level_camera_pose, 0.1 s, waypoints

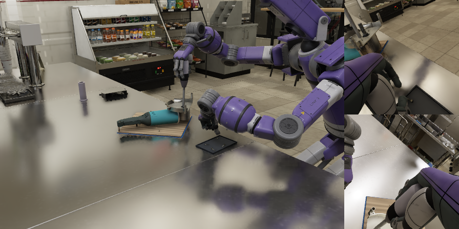R 47 328 1408, -1 100 -4, -64 -4 -76, 29, tips 15 23 124, 23 67 125, 6 67 125, -10 43 55. L 167 539 1234, 29 95 10, 30 0 -95, 10, tips 18 -30 106, 18 -65 108, 6 -44 74, -10 -40 66. Base. Camera 572, -1 34 94, 100 2 0
R512582602499600496436496424029t500500500i500500500m500500500r500500500 L542635559529595510530500405010t500500500i500500500m500500500r500500500 B500500500

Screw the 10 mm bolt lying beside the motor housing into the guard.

R512582602500600495436496424014t503530490i498484495m500486495 L542635559529595510530500405009m500500499
